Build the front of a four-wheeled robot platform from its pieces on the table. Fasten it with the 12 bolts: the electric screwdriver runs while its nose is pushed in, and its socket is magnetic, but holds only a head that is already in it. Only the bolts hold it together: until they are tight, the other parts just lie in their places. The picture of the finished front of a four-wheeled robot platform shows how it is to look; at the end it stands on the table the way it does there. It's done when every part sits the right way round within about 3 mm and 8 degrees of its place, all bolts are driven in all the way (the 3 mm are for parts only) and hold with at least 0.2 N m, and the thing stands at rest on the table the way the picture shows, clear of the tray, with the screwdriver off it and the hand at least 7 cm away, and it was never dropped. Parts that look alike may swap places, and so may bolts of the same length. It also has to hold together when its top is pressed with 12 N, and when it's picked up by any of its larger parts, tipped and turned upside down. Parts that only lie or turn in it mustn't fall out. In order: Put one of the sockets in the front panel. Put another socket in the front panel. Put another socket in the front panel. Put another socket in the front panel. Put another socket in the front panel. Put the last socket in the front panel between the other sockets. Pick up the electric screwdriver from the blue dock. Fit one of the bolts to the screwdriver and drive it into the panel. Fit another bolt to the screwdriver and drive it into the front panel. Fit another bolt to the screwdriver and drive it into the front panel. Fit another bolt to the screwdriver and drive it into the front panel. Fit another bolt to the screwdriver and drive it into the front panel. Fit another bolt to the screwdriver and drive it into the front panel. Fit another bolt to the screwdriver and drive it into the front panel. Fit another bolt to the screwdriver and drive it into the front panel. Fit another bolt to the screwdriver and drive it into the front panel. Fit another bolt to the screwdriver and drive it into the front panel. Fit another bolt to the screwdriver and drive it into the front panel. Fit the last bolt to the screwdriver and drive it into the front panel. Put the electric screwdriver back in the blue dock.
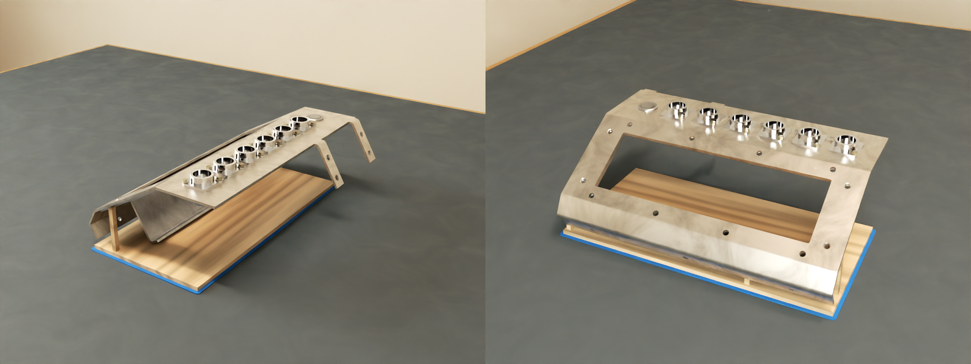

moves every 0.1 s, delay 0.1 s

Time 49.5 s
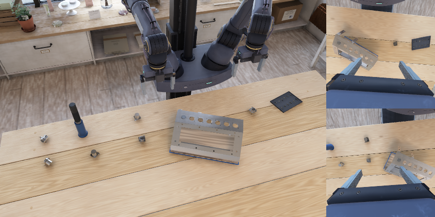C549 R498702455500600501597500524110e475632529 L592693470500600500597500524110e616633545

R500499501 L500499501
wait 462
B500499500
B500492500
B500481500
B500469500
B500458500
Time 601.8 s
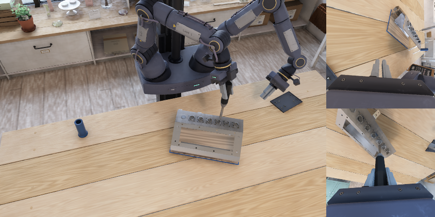C549 R569700441525593473574500568028e491635504 L632749486442575467422438497007e627647540

R500509497 L557518515531475474500
R499507500 L553519513525477473500
R499506501 L546519511519481476500
R499504501 L537520509514485480500
R499501501 L524522507508492487500
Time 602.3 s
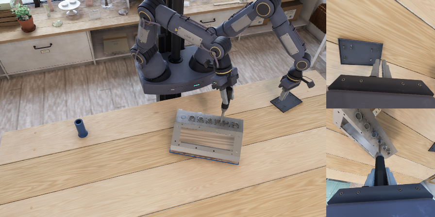C549 R570705440525593473574500567028e493637502 L660759493491599495419489443007e618646528

L513522504503497493500
L505518502501499497500
L500512500
L498506499
hold
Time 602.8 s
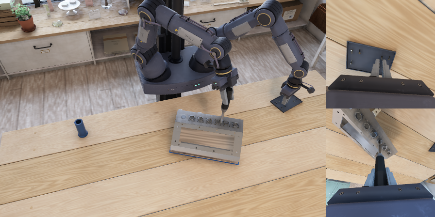C549 R570705440525593473574500567028e493637502 L666768494500600500421500438007e619652520

hold
hold
hold
hold
hold
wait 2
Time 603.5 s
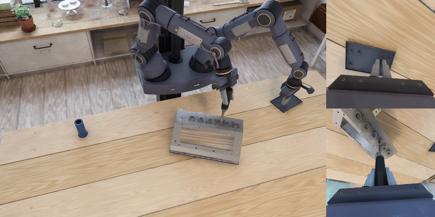C549 R570705440525593473574500567028e493637502 L665769494500600499421500438007e619652519

hold
hold
hold
hold
hold
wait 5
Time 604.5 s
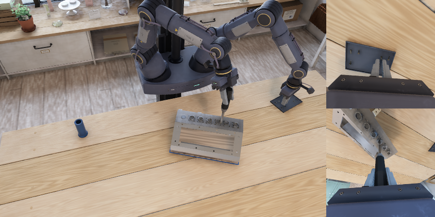C549 R570705440525593473574500567028e493637502 L665769494500600499421500438007e619652519

hold
hold
hold
hold
hold
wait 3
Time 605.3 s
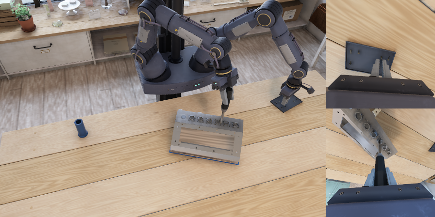C549 R570705440525593473574500567028e493637502 L665769494500600499421500438007e619652519

hold
hold
hold
hold
hold
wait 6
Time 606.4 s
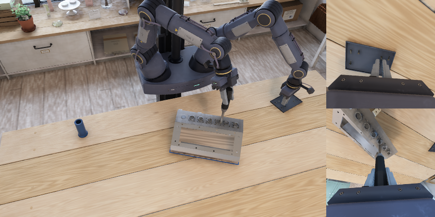C549 R570705440525593473574500567028e493637502 L665769494500600499421500438007e619652519

R499500500
R499501500
R499502500
R499502500
R498502501
R498502501
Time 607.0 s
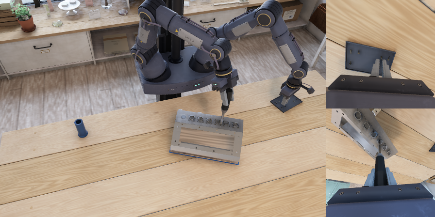C549 R570706439525593473574500567028e494637501 L665769494500600499421500438007e619652519

R498501501
R498501501
R498501501
R499500501
R499500501
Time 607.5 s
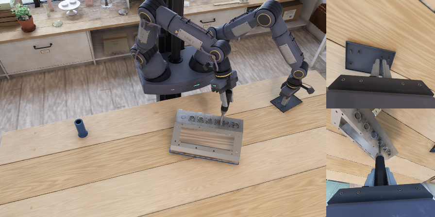C549 R570708439525593473574500567028e494637501 L665769494500600499421500438007e619652519

hold
hold
R499498501
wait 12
R498499501
hold
hold
hold
hold
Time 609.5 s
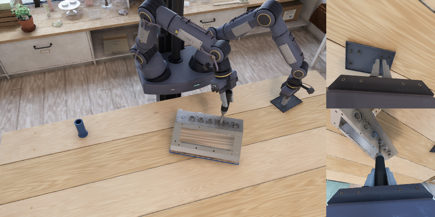C549 R570708440525593473574500567028e494637501 L665769494500600499421500438007e619652519

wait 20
R499499500 L499500500
R499502500 L499501500500501500500
R499504500 L498503500
R499505501 L498503500500501500500
R499505501 L498503500
R499505501 L499503500
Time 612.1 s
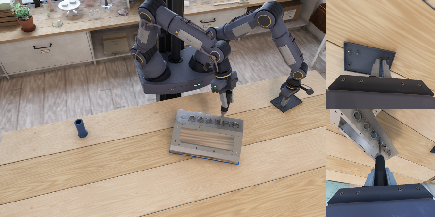C549 R570709440525593473574500567028e494637501 L665770494500600500420500439007e619653519

R499505501 L500503501
R499506501 L500502501
L499501501
L499501501
hold
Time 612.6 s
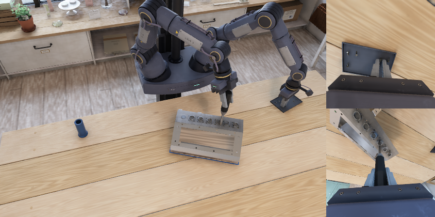C549 R570709440524593472574501567028e494637501 L665772494500600500420500439007e620654518

hold
R499505501 L499499500500500500493
hold
hold
hold
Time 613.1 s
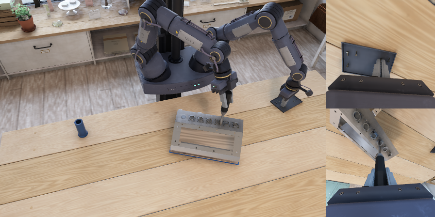C549 R570709440524593472574501567028e494637501 L665772494500600500420500439002e620654518

hold
hold
R499505501
hold
hold
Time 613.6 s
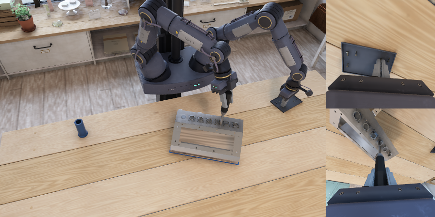C549 R570710440524593472574501567028e494637501 L665772494500600500420500439002e620654518

hold
hold
R498505501
hold
hold
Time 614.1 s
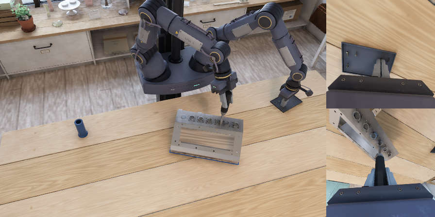C549 R570710440525593472574500567028e494637501 L665772494500600500420500439002e620654518

hold
R499505500
hold
hold
hold
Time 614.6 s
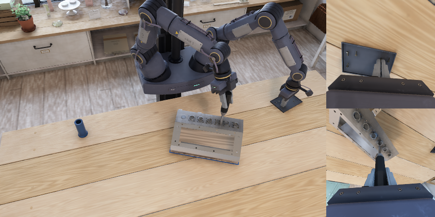C549 R570710439525593473574500567028e494637501 L665772494500600500420500439002e620654518

hold
hold
hold
R498505501
hold
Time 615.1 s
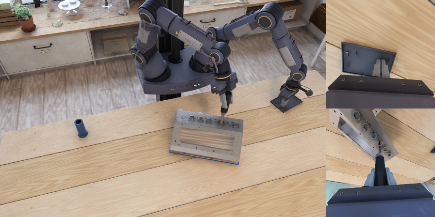C549 R570710439525593473574500567028e494637501 L665772494500600500420500439002e620654518

hold
R499505501
hold
hold
hold
hold
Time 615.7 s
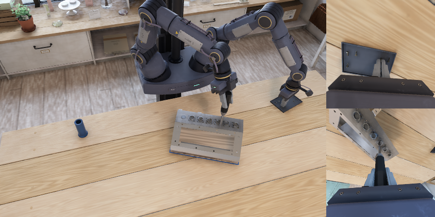C549 R570710440525593472574500567028e494637501 L665772494500600500420500439002e620654518

hold
R499502501
R499497501
R499493501 L499498501
R499489501 L499496501
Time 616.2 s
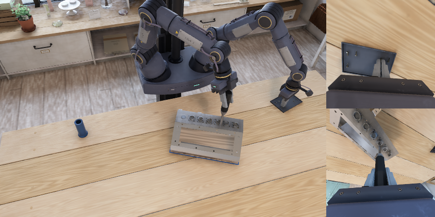C549 R570709439524593473574500567028e494637501 L665772494500600500420500439002e620654518

R499482502 L499492501
R499479503 L499489501
R499482503 L499488501
R499485503 L499487500
R499489503 L499489500
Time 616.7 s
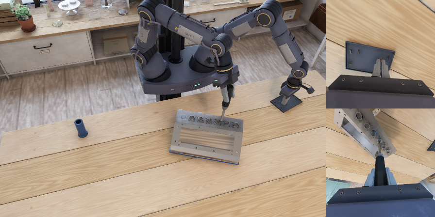C549 R570701440525593473574500567028e493636502 L665768494500600500420500439002e619652520

R499492502 L499492501
R500495502
hold
hold
hold
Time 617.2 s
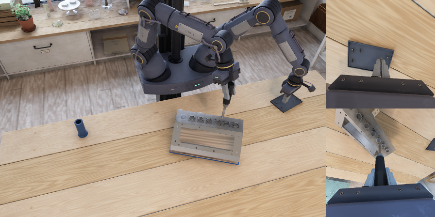C549 R571699441525593473574500567028e493636503 L665765494500600500420500439002e618650521

hold
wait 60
R498497501 L499493501
R497495502 L498485500
R495493505 L489478497498504502500
R493493509500501499500 L475476493496509506500
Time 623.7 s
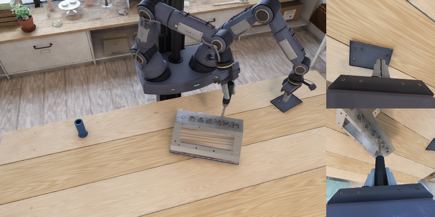C549 R570698441525593473574500567028e493636503 L665761494500600499420499440002e617649522

R491493513500503499500 L461477489493514510500
R489492515500504500500 L450478487490520513500
R488492516500504501500 L445481486486524514500
R488493517500504500500 L444484486482526516500
R488494517500504500500 L442485485479528516500
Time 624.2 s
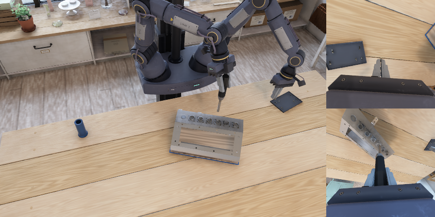C549 R566694448523593471578500563028e488633508 L641750487476596485408473473002e614641535

R489494516500504500500 L442485484475528516500
R490494514500504500500 L441486484472527515500
R491494513500503500500 L442487485469526514500
R492495511500502500500 L441487485467524512500
R493496510500502500500 L442487485466522511500
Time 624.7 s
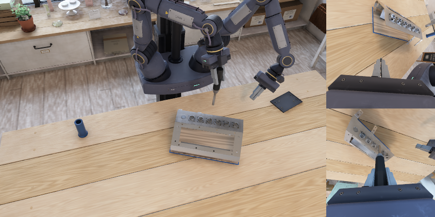C549 R561692456521593470582500558028e482631514 L610743479439572465421452539002e619641543

R495496508 L443487485466518509500
R496497506 L445488485466514508500
R497498504 L445489484468512507500
L446489483470509507500
L451490484475506505500
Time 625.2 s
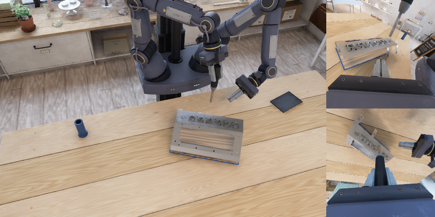C549 R559691459521593469583500556028e480630516 L580737471418535454446479581002e627648538

L457492487480504504500
L463494489486502502500
L471496489493501501500
L478497490
L484498492499500500500
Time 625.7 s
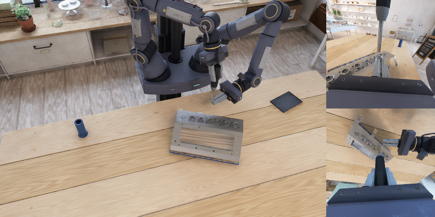C549 R559691459521593469583500556028e480630516 L560734465414518452451499587002e631656528

L490499495
hold
hold
hold
hold
hold
L499499501
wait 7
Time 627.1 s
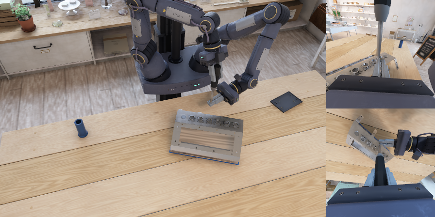C549 R559691459521593469583500556028e480630517 L557734463414517452451500587002e630657526

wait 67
R498499502
R497500504
R497501504
R497502504
R497502504
R498501503
